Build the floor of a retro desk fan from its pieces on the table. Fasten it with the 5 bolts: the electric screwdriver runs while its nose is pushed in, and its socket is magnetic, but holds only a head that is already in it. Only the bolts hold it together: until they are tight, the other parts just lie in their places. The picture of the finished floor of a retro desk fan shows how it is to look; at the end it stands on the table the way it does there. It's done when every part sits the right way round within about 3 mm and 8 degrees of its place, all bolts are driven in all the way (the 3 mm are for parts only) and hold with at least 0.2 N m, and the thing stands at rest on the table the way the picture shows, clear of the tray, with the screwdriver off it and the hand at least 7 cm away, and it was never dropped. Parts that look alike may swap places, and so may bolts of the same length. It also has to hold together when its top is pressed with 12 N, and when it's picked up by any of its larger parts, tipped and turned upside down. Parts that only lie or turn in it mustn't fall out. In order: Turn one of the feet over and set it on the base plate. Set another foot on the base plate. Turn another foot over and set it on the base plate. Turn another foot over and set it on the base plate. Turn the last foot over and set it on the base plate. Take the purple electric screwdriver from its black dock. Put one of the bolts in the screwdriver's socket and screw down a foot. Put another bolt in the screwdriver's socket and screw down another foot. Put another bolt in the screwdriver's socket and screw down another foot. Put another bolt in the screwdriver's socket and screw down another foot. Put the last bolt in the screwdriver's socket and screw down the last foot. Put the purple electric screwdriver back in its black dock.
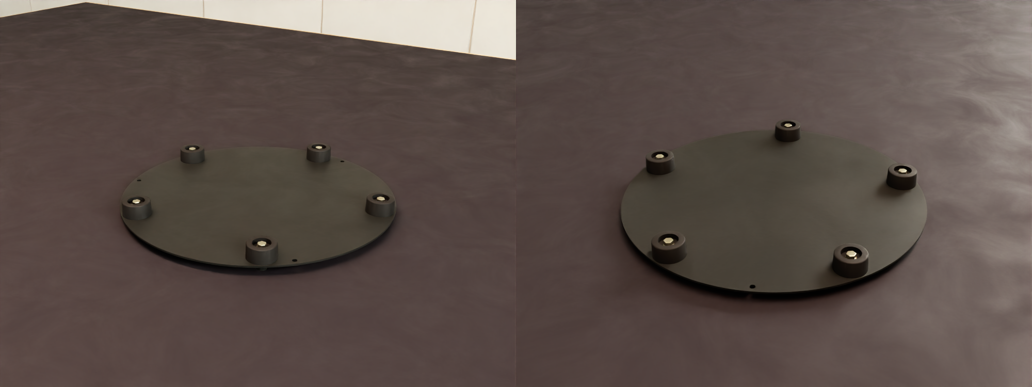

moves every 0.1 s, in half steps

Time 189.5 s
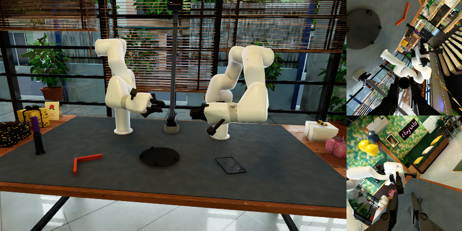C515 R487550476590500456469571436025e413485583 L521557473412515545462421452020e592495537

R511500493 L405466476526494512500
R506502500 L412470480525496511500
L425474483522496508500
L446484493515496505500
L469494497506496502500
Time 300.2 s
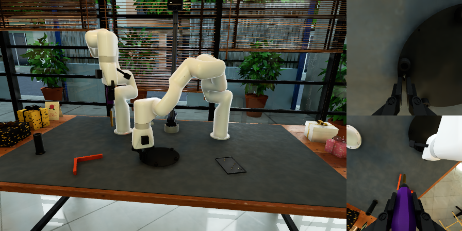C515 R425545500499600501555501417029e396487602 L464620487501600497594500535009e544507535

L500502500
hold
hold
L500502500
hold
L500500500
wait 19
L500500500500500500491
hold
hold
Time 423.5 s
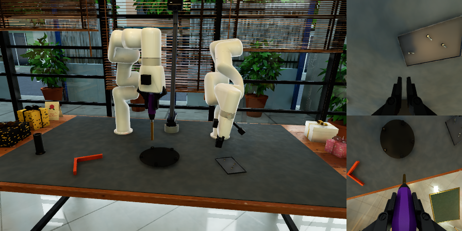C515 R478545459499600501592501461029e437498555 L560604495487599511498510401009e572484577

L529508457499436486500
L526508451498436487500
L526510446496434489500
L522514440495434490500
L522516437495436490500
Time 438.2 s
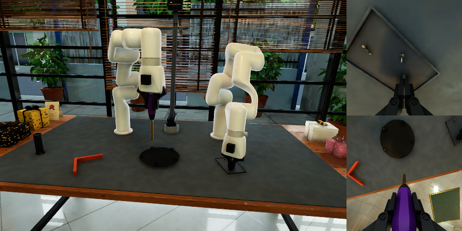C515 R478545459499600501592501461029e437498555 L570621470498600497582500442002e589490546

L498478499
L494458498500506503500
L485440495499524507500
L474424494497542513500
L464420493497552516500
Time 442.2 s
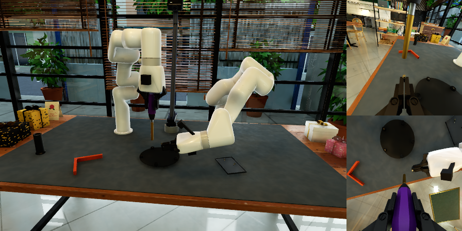C515 R478545459499600501592501461029e437498555 L490591459403522510508490599002e601514519

L459502502479506509500
L469494505
L479492503
L489498501
hold
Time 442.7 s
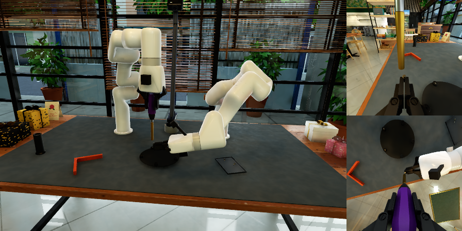C515 R478545459499600501592501461029e437498555 L482591460402519510511500599002e599517516

hold
hold
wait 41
R503504503
R505510507
R505512507
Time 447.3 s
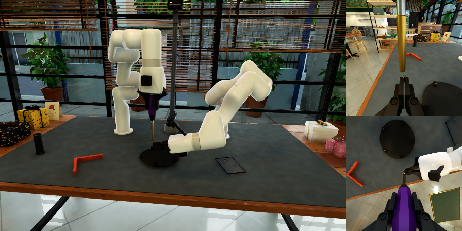C515 R479547460499600501592501461029e437497555 L482591460402519510511500599002e599517516

R502510504 L500498500
R502510501
R502510501500502500500
R502504501500514500500
R500502500500530500500
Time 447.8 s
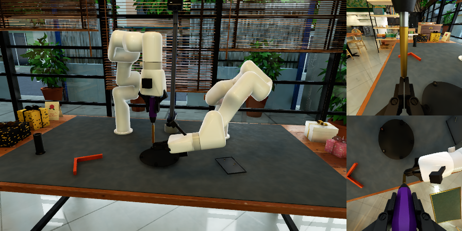C515 R479549460500600500590501457029e437497556 L482591460402519510510500599002e599517516

R500502500500538500500
R499500502500540500500
R497500500500538500500
R498500499500538500500
R500500500500538500500
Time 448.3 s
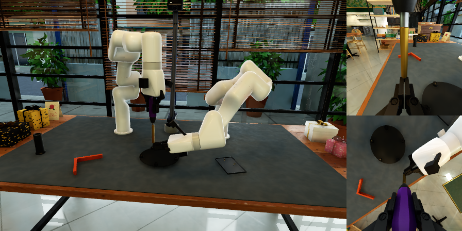C515 R479549460500600501569501428029e438497557 L482591460402519510510500599002e599517516

R500500500500540500500
R500500500500540500500
R500502500500538500500
R501502498500538500500
R501500498500538500500
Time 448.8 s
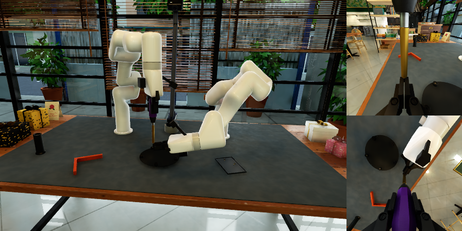C515 R479549460500600501538501408029e438497557 L482591460402519510510500599002e599517516

R500500500500538500500
R500500500500538500500
R500500500500538500500
R500498500500536500500
R500498500500514500500
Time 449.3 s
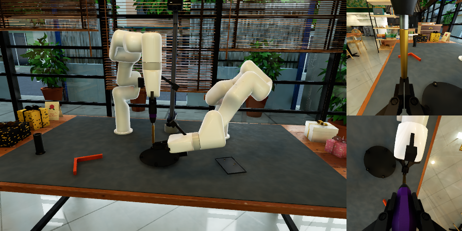C515 R479549460500600501503501400029e439497557 L482590460402519510511500599002e599517516

R500500500500488500500
R500500500500474500500
R500500500500472500500
R500498500500482500500
hold
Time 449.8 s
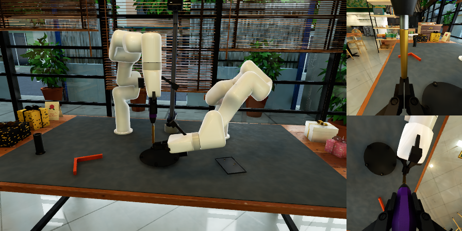C515 R479549460500600501519501402029e438497557 L482590460402519510510500599002e599517516

hold
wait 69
L500500500500500500514
L500500500500500500506
hold
hold
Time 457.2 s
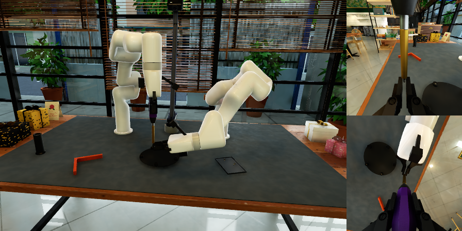C515 R479549460500600501519501402029e438497557 L482590460402519510511500599012e599517516

hold
hold
L503500500
L517498499
L533500502500500497500
L536516526498504487500
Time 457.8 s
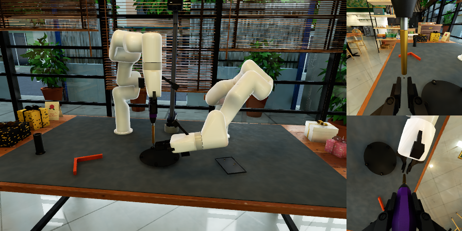C515 R479549460500600501519501402029e438497557 L486590459402520510510500599012e601516517

R499500502 L529536562495508478500
R499512510 L520548581493510471500
R502526520 L518556587492512467500
R504544535 L514556591493512465500
R504556548 L514554591495512466500
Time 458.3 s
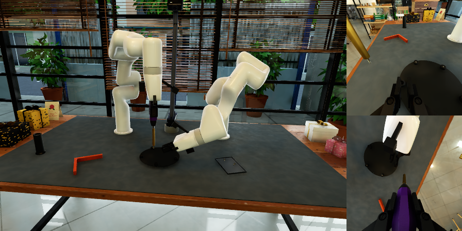C515 R480555464500600501519501402029e437494561 L492603480412545517520502598012e596504526

R506566558 L514552583495512469500
R509568557 L512552566497512473500
R507564548 L506544539499508483500
R501556533 L501534514
R501544517 L502526504500500497500
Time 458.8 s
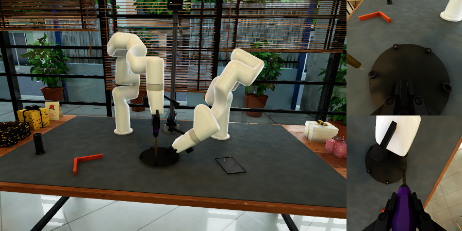C515 R481573477500600501520501402029e433490570 L495616495424561522527499596012e590501528

R500528506 L497514500
R498516499 L498508499
R498512499e509502502 L500508500
L500506500
L500506500
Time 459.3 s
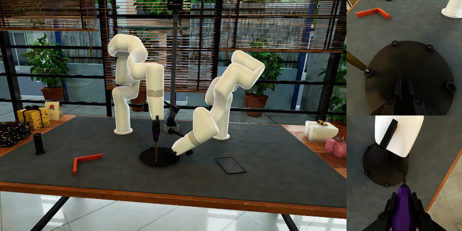C515 R481578478500600501520501402029e434490570 L494618495424562522528500596012e590503526

R498498499
L498506499
L498508499
L500510500
L500512500
hold
L500514500
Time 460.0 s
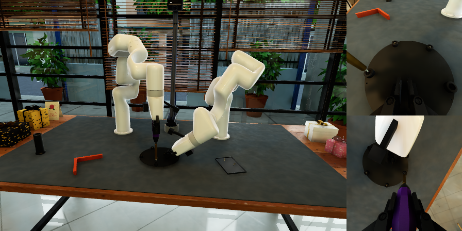C515 R481578478500600501519501402029e434490570 L494618495424561522528500596013e590503525

hold
hold
hold
hold
hold
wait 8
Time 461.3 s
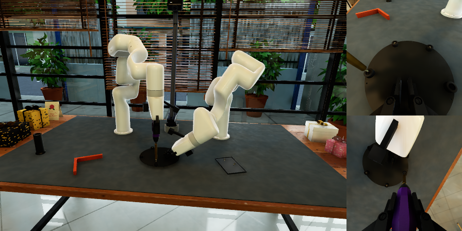C515 R481578478500600501519501402029e434490570 L494618495424561522528500596013e590504525

hold
hold
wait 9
R500500500
R500506497
R500512497
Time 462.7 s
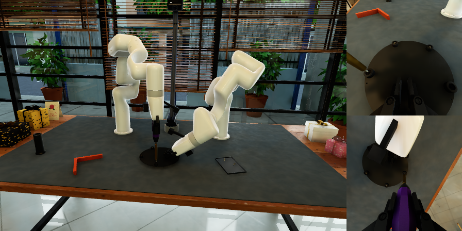C515 R481579478500600501520501402029e434490569 L494618495424561522528500596013e590504525

R498512499
hold
R498500499
hold
R501500498
R503500500
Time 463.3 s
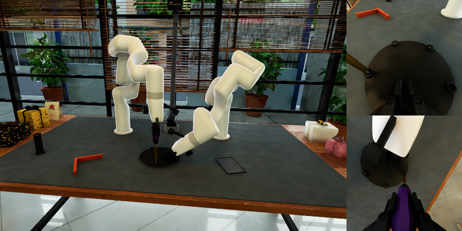C515 R481581477500600501519501402029e435490569 L494618495424561522528500596013e590504525

R503500503
hold
R497502503
R497502500
R498502499
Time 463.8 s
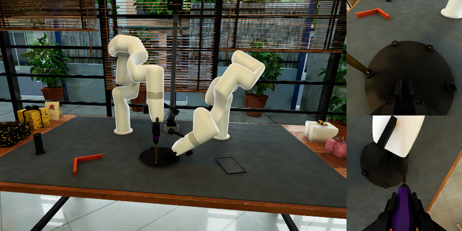C515 R481581477500600500520500402029e435490569 L494618495424561522528500596013e590504525

R500502497
R500504500
hold
hold
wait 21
R499502502
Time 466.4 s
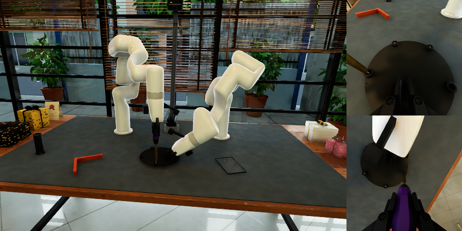C515 R481581477500600501520501402029e435490569 L494618495424561522528500596013e590504525

R499498502
R499494502
hold
R501496498
hold
R501500498
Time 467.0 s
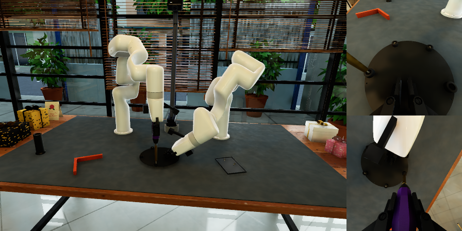C515 R481580477500600501519501402029e435490569 L494618495424561522528500596013e590504525

R498502499
R500502500
hold
hold
hold
R499498502
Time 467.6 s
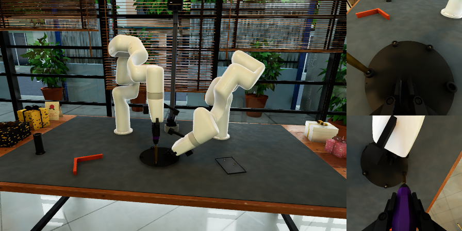C515 R481581477500600501520501402029e435490569 L494618495424561522528500596013e590504525

R498498499
hold
R503500497
hold
R502500501
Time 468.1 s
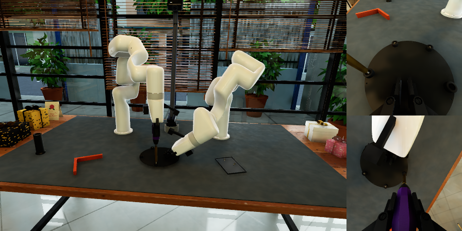C515 R481581477500600501519501402029e435490568 L494618495424561522528500596013e590504525

R500498503
R499500502
hold
hold
hold
hold
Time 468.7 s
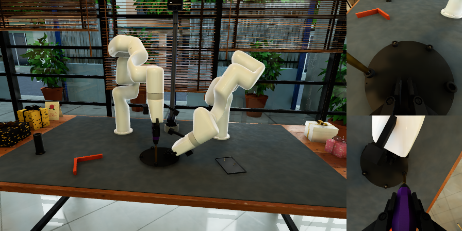C515 R481581477500600501519501402029e435490569 L494618495424561522528500596013e590504525

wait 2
R500500500
R500502500
R500506500
R500506500
R501504498
hold
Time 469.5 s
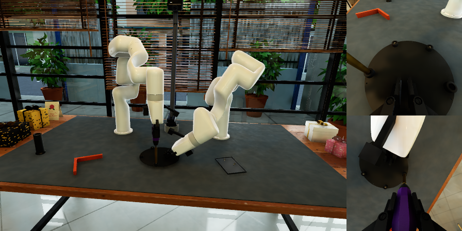C515 R481583477500600501520501402029e435491568 L494618495424561522528500596013e590504525

hold
R502498501
R500498503
R496498502
R496498499
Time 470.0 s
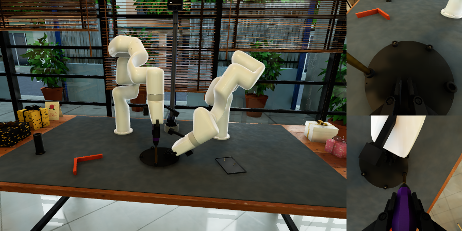C515 R481583478500600501520501402029e435490569 L494618495424561522528500596013e590504525

R498498496
R503498497
R504498501
R503500503
hold
